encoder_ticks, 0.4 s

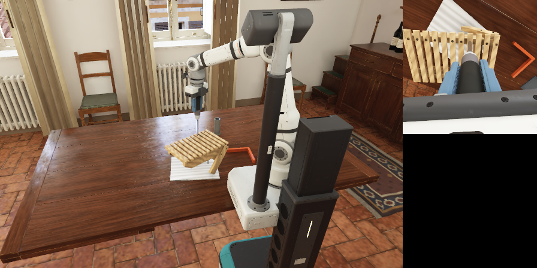R joints -44 9 104 0 67 7, 384 316 322, 0 0 -100, 60 -80 0, 31. Torso joints 455. Base. Camera -795 508 874, 85 -15 -50, -18 -98 0
1545,2145,3235,2049,2810,2132,31,455,0,0,2048

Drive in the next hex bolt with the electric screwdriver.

1545,2148,3238,2049,2804,2132,0,455,0,0,2048
